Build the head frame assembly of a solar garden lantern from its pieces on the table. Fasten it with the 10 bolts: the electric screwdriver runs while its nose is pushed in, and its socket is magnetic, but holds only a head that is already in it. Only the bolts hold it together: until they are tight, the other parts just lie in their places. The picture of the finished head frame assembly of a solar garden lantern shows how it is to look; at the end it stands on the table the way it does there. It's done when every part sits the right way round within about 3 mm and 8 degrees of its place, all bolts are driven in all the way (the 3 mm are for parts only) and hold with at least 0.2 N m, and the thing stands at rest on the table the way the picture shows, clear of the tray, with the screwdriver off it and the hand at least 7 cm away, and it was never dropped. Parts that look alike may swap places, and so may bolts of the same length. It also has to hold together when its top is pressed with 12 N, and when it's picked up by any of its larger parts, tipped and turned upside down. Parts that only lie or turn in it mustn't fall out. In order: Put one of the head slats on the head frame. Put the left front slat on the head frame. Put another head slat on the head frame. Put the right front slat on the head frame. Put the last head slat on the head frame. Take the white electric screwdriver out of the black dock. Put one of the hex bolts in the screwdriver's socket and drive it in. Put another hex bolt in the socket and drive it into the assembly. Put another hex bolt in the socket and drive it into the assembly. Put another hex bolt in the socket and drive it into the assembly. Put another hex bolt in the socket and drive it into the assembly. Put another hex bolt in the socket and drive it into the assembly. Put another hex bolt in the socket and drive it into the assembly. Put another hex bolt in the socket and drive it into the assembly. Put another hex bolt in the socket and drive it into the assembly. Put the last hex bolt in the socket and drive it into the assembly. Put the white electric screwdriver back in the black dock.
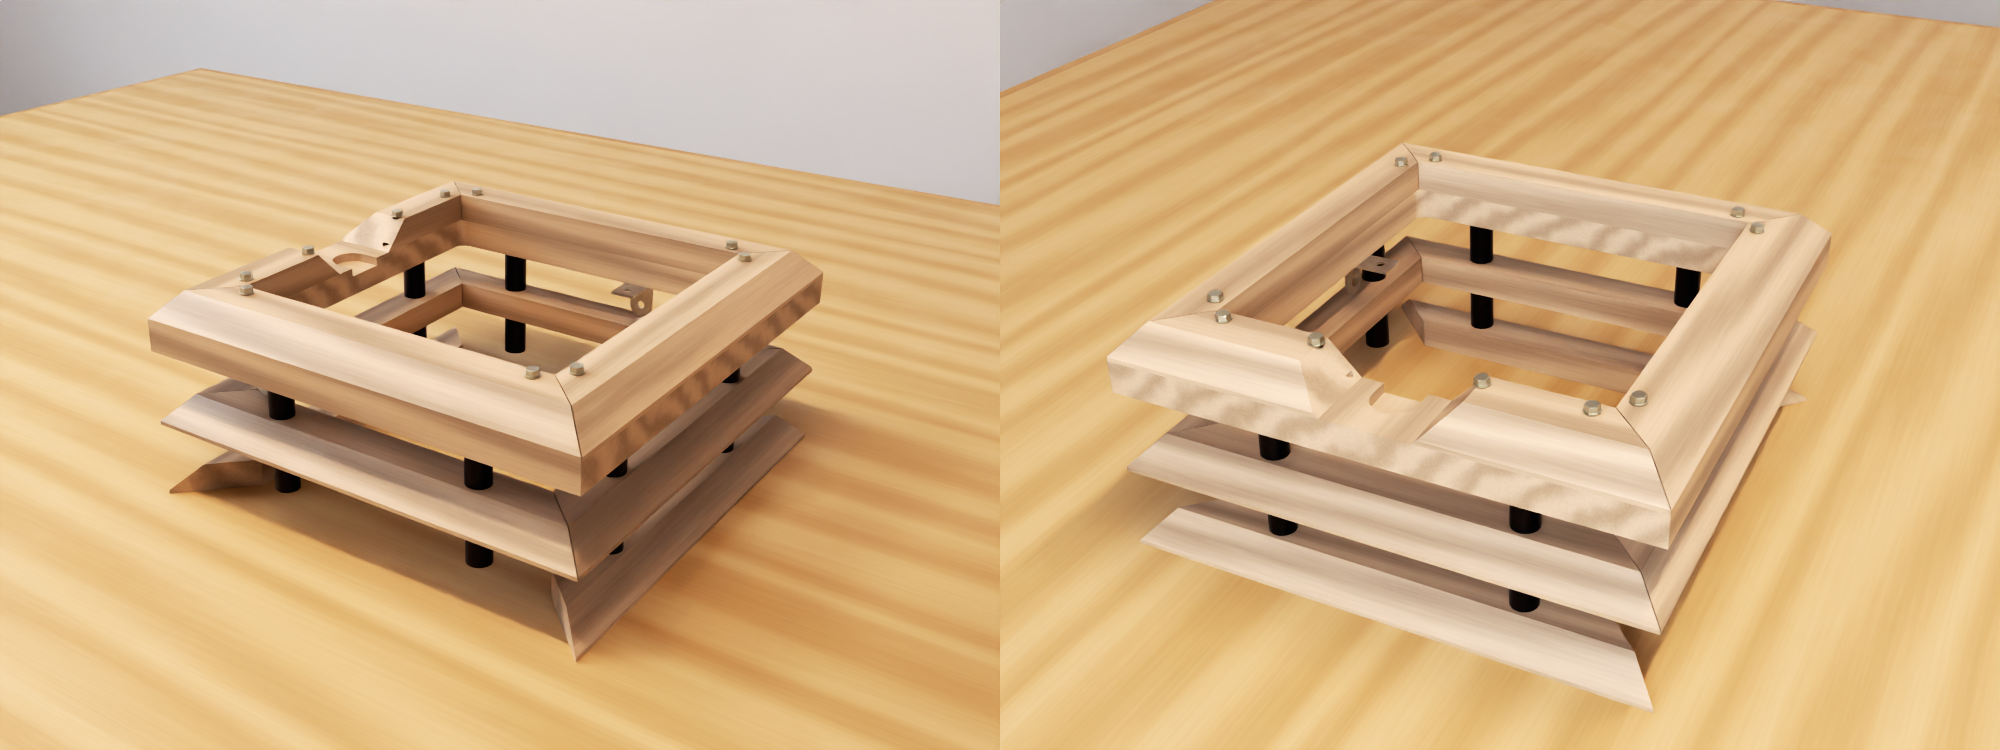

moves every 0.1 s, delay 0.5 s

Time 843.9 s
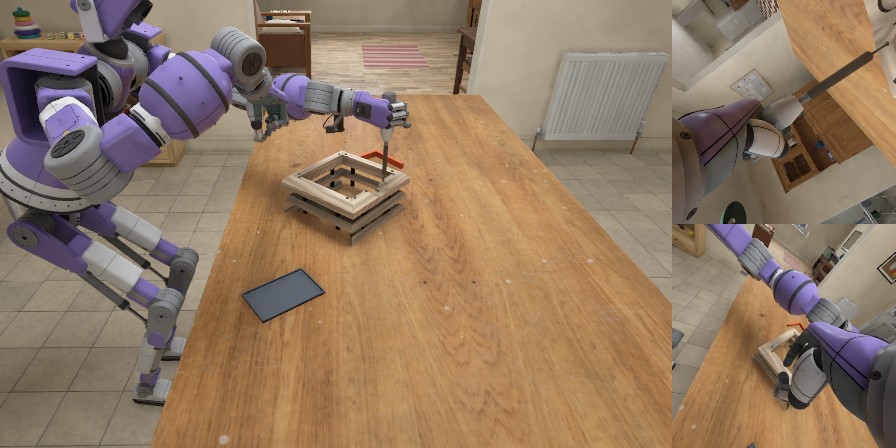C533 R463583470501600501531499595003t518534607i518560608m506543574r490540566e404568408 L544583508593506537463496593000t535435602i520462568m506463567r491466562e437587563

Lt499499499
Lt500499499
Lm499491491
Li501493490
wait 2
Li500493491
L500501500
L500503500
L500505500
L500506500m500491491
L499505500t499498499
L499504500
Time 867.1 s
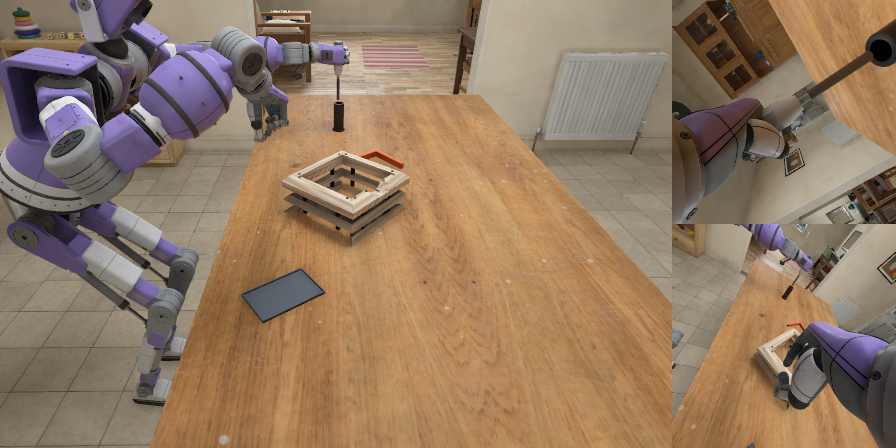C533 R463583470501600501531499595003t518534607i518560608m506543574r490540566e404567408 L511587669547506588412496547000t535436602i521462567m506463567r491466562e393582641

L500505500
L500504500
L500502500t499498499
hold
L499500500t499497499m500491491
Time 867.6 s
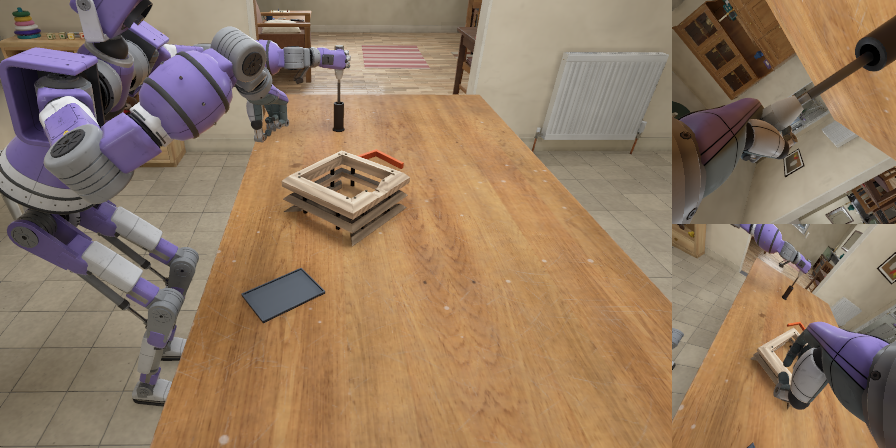C533 R463583470501600501531499595003t518534607i518560608m506543574r490540566e404567408 L511590670547506588412496547000t535436602i520462568m505463567r491466562e393583641

hold
Lt499497498
L500499500
hold
Lt499497498
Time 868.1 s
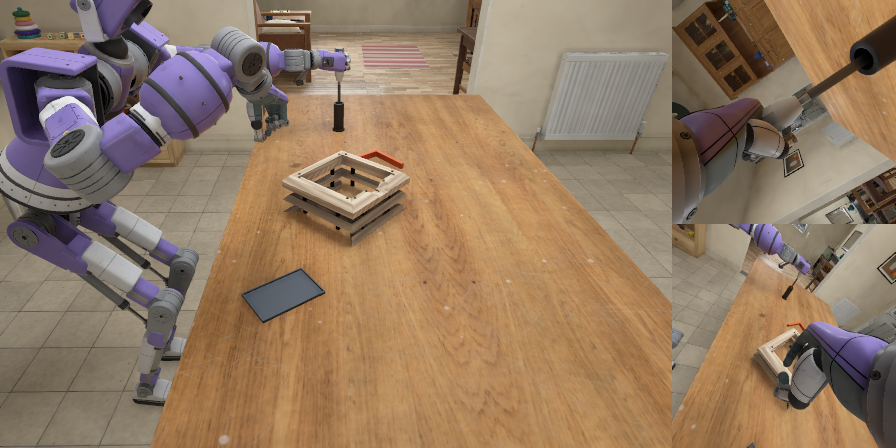C533 R463583470501600501531499595003t518534607i518560608m506543574r490540566e404567408 L511592670547506588412496547000t535436602i520462568m505463567r491466562e393584640

L500503499
L500509499i501493491
L500517500e500505499
L500525500t499496498
L500530500
L500530500m501491491
L499527500t499498499
L499523500t500499499
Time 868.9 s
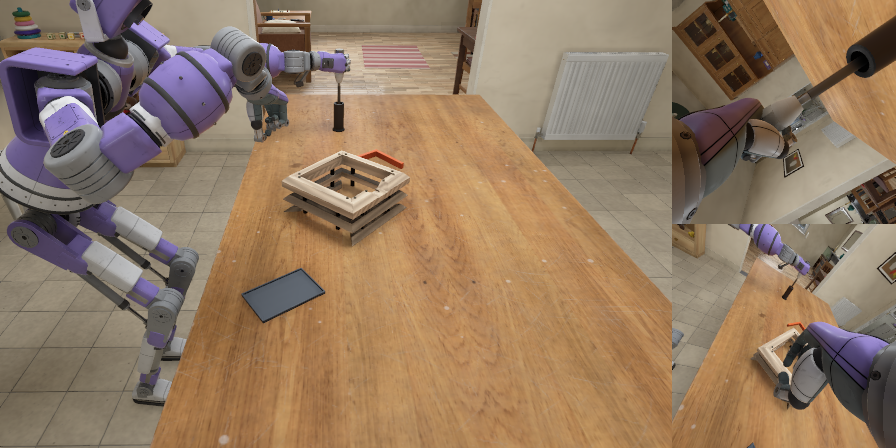C533 R463584470501600501531499595003t518534607i518560608m506543574r490540566e404568408 L511595670547506588412496547000t535435602i520462568m505463567r491466562e393585640

L500516499
L500511500t500499499m500491491
L500506500t499499499
L499504500
L499503500t499498499
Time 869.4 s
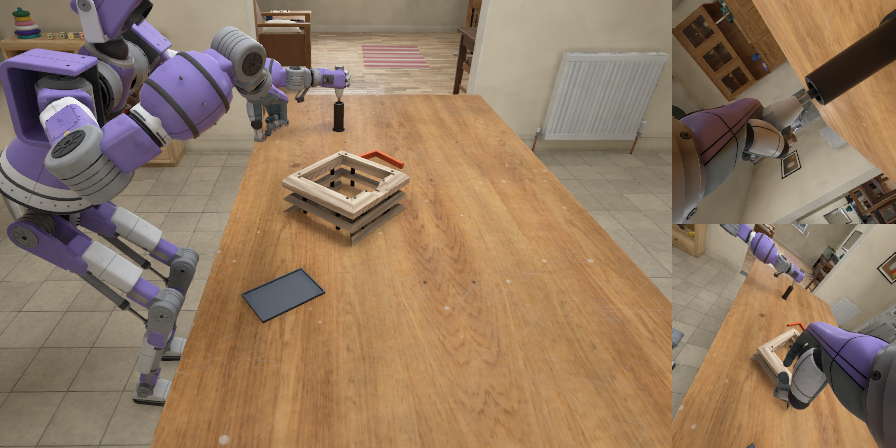C533 R463583470501600501531499595003t518534607i518560608m506543574r490540566e404568408 L511609670547506588412496547000t535435602i520462568m506463567r491466562e394593637

L500503500
Lm499491491
L500501500
Lt499497498
hold
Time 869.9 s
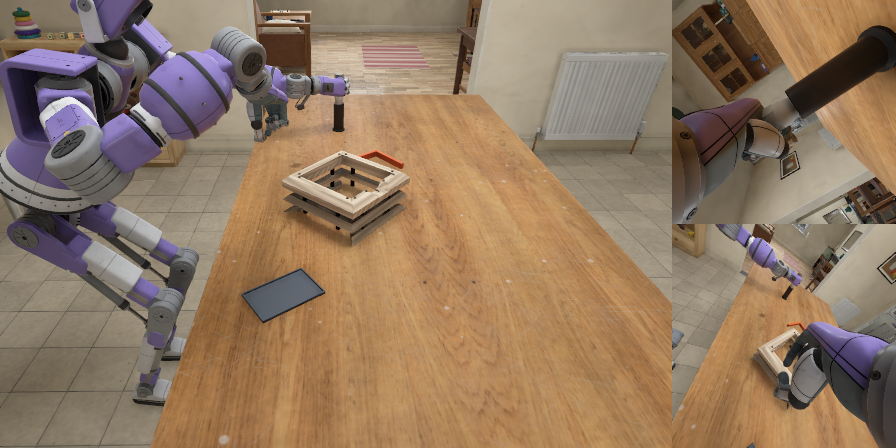C533 R463583470501600501531499595003t518534607i518560608m506543574r490540566e404568408 L511614669547506588412496547000t535436602i520462568m506463567r491466562e394595636

hold
Lt498497498
hold
L500501500t500501502i500500502m500498499r500497497
Lt499512511i500504521m500499509r500499501
Lt497533522i501483549m500486537r499497524
Lt490557520i502446555m499456553r497469553
Lt485553511i503435535m499435544r494436554
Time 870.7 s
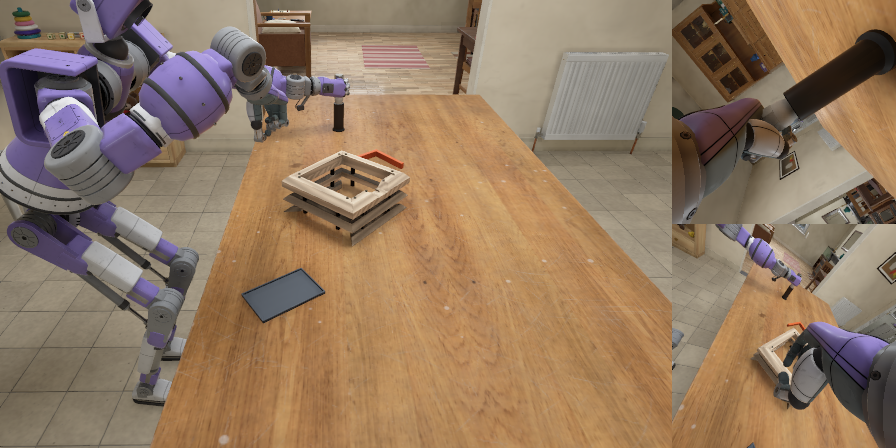C533 R463583470501600501531499595003t518534607i518560608m506543574r490540566e404568408 L511614670547507588412496547000t534435602i520462568m505463567r491466562e394595636

Lt487538501i500454508m499446520r498437531
Lt489522496i499481498
Lt494513496i499492498m500490499r502485498
Li500495498r500491499
Lt499503499r500493499
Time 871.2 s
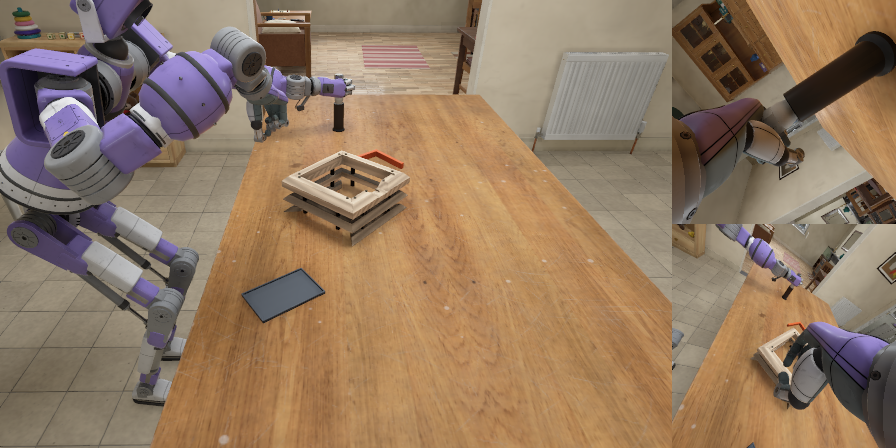C533 R463583469501600501531499595003t518534607i518560608m506543574r490540566e404568408 L511615669547507588412496547054t526489627i522417628m505424623r488439617e394595636

Li500497499
hold
hold
L499500499
L497500498
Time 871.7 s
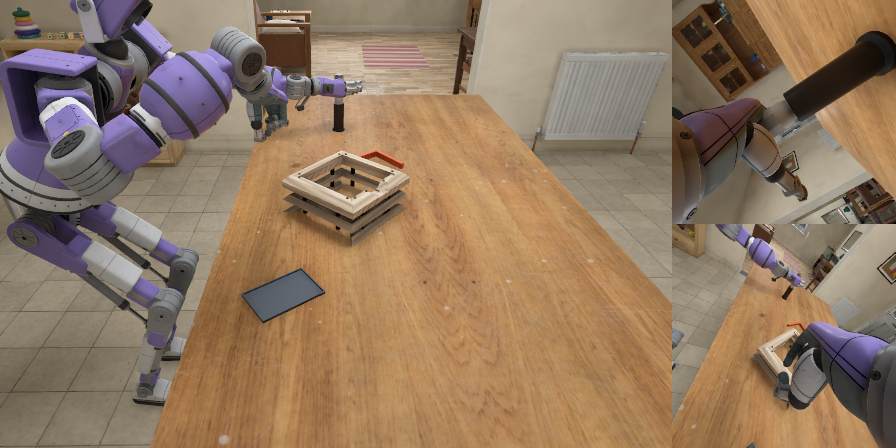C533 R463583469501600501531499595003t518534607i518560608m506543574r490540566e404568408 L511615669547507588412496547096t516512623i521398625m504394625r487395622e394595636

L496500497
L494499493
L493500489
L491500484e492496504
L489500479
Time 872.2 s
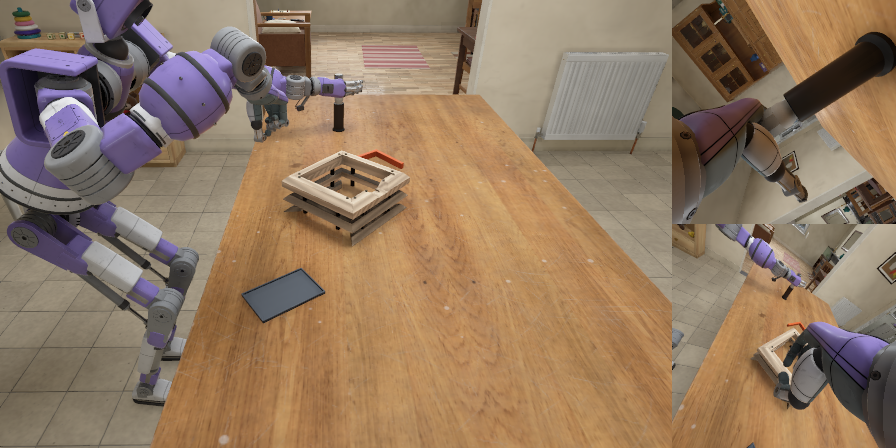C533 R463583470501600501531499595003t518534607i518560608m506543574r490540566e404568408 L511615669546507588412496547096t515512623i521395624m504394625r488393622e394595636

L487500473
L485500469
L484496467
L484492467
L486486470
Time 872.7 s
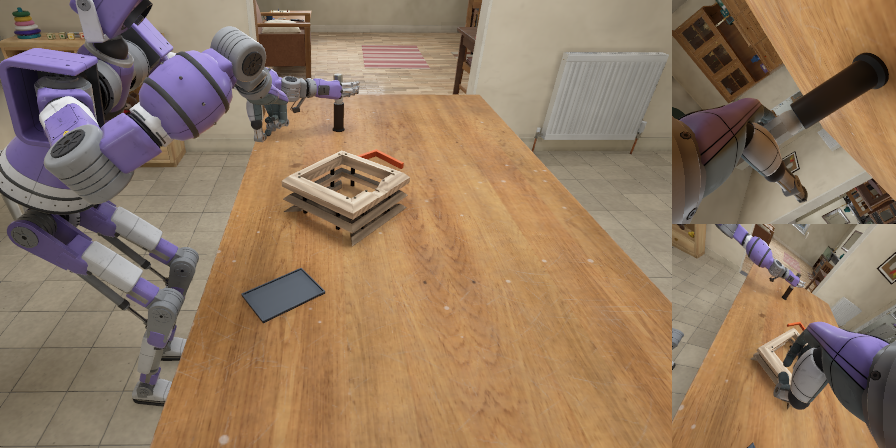C533 R463583470501600501531499595003t518534607i518560608m506543574r490540566e404567408 L506614661547507588412496547096t515512623i521395624m504394625r488393622e390594639

L487479473
L489475477
L491475482
L494480487
L497486491
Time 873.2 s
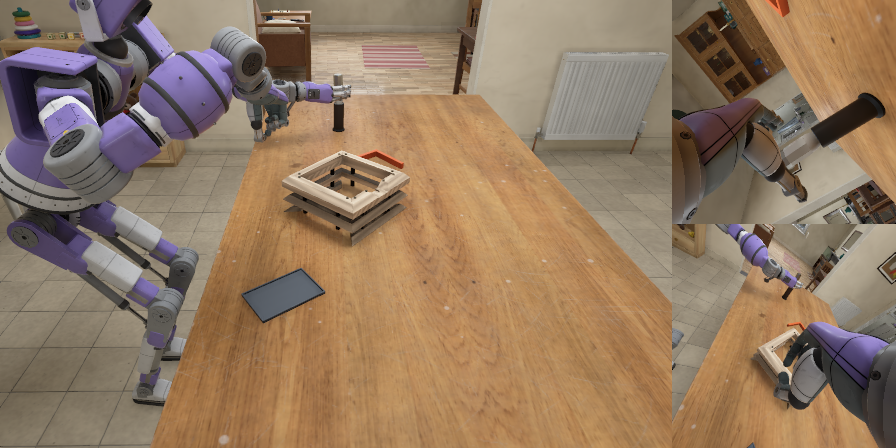C533 R463583470501600501531499595003t518534607i518560608m506543574r490540566e404567408 L498611646547507588412496547096t515512623i521395624m504394625r488393622e385592641

L499493496
hold
L500499500
hold
hold
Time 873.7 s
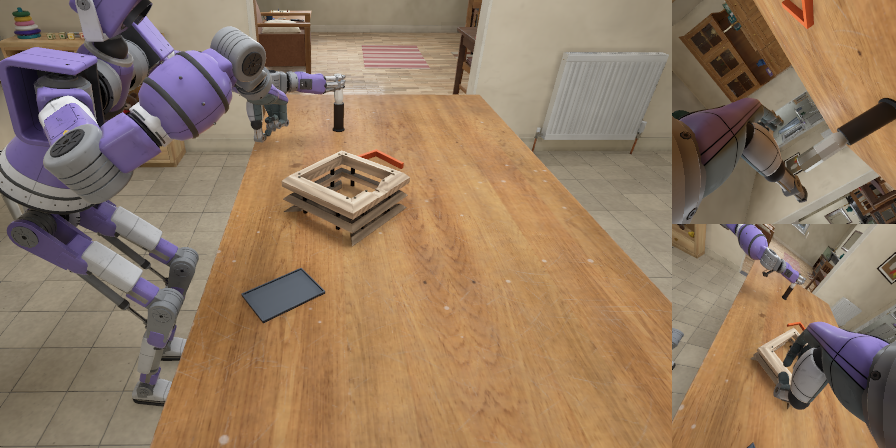C533 R463583470501600501531499595003t518534607i518560608m506543574r490540566e404567408 L493600637547507588412496547096t515512623i521395624m504394625r488393622e385589642

hold
hold
hold
hold
hold
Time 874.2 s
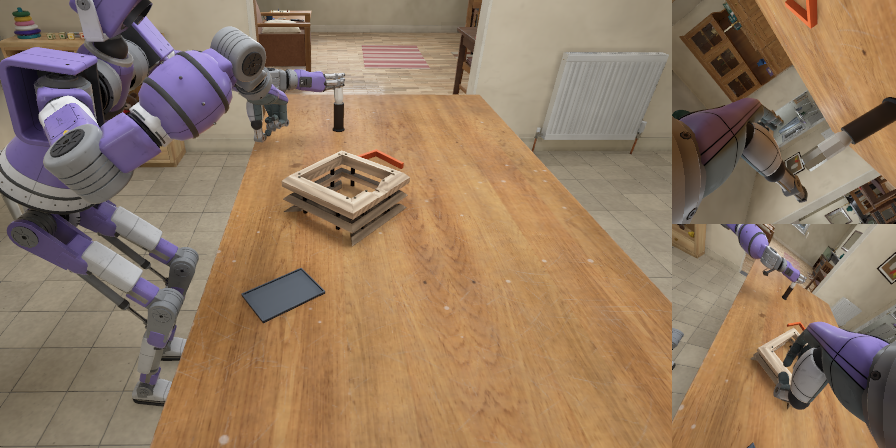C533 R463583470501600501531499595003t518534607i518560608m506543574r490540566e404567408 L493599637547507588412496547096t515512623i521395624m504394625r488393622e385589642

hold
hold
hold
hold
hold
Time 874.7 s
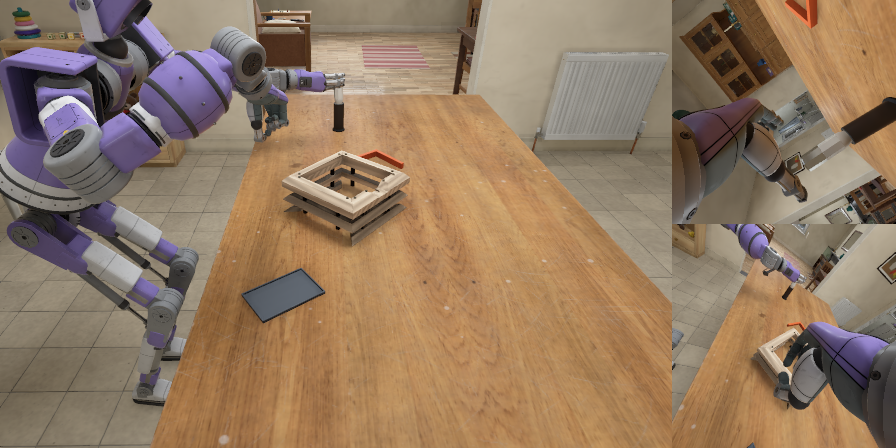C533 R463583470501600501531499595003t518534607i518560608m506543574r490540566e404567408 L493599637547507588412496547096t515512623i521395624m504394625r488393622e385589642

hold
hold
hold
hold
hold
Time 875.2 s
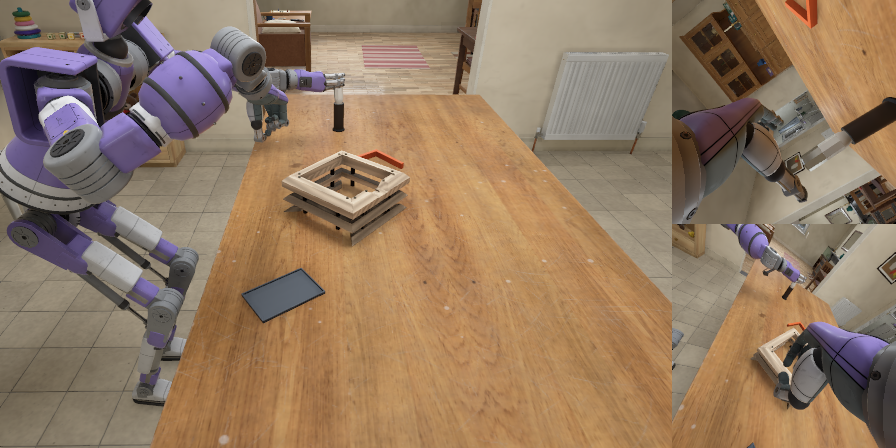C533 R463583470501600501531499595003t518534607i518560608m506543574r490540566e404567408 L493599637547507588412496547096t515512623i521395624m504394625r488393622e385589642

done
